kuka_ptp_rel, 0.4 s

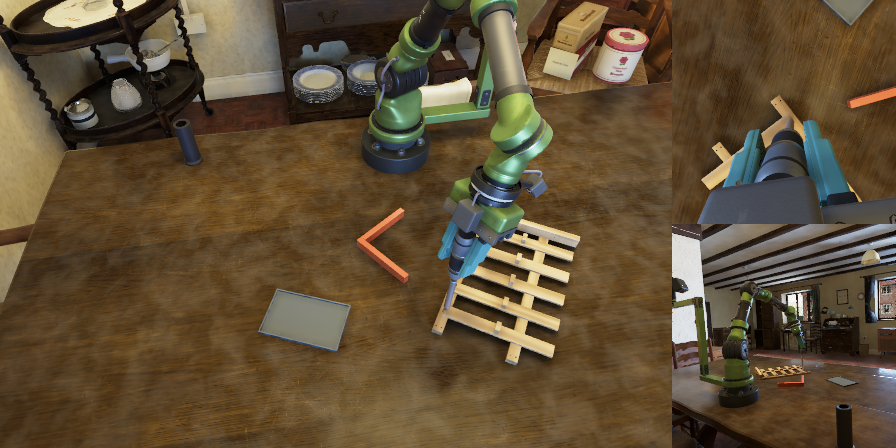R joints -25 26 -26 91 -24 67 49, 475 -17 932, 15 -27 -95, -88 -47 0, 34. Camera 884 -242 1508, -66 6 -74, 14 99 -4

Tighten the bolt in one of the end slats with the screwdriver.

PTP_REL {A1 0.07, A2 0.06, A3 0.02, A4 0.60, A5 0.25, A6 -0.82, A7 0.29}
GRIP(0.0)
